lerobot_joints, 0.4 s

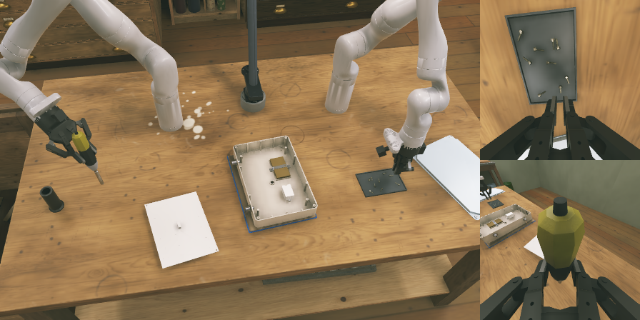R joints -61 31 15 106 -54 89 -33, 384 -551 257, 60 61 -52, 72 -70 1, 34. L joints -19 33 -8 119 14 28 92, 427 425 55, 1 4 -100, -100 5 0, 10. Camera 1148 -213 1131, -61 8 -79, 14 99 0
{"right_j1.pos": -61.1, "right_j2.pos": 31.5, "right_j3.pos": 14.8, "right_j4.pos": 106.1, "right_j5.pos": -54.0, "right_j6.pos": 89.4, "right_j7.pos": -33.0, "right_grip.pos": 40, "left_j1.pos": -18.7, "left_j2.pos": 32.9, "left_j3.pos": -7.9, "left_j4.pos": 119.3, "left_j5.pos": 14.0, "left_j6.pos": 27.9, "left_j7.pos": 92.4, "left_grip.pos": 12}

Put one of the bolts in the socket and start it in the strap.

{"right_j1.pos": -61.2, "right_j2.pos": 31.4, "right_j3.pos": 14.8, "right_j4.pos": 106.0, "right_j5.pos": -54.0, "right_j6.pos": 89.5, "right_j7.pos": -33.0, "right_grip.pos": 28, "left_j1.pos": -18.9, "left_j2.pos": 33.6, "left_j3.pos": -7.9, "left_j4.pos": 119.4, "left_j5.pos": 14.2, "left_j6.pos": 27.1, "left_j7.pos": 92.5, "left_grip.pos": 12}
